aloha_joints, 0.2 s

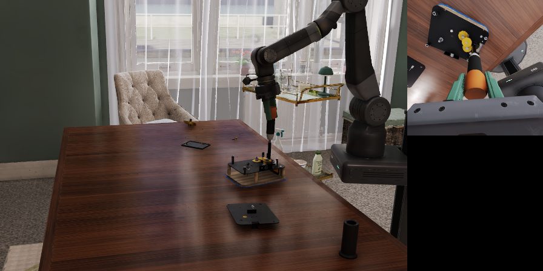R joints -18 24 92 10 73 -136, 445 94 997, -19 11 -97, -50 -87 0, 37. Torso joints 435. Base. Camera 583 1813 1403, 7 -96 -27, -100 -7 1
[-0.307, 0.424, 1.598, 0.174, 1.280, -2.380, 0.34, 0.435, 0.000, 0.000, 0.000]

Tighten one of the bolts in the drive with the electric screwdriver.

[-0.306, 0.428, 1.600, 0.174, 1.274, -2.382, 0.25, 0.435, 0.000, 0.000, 0.000]
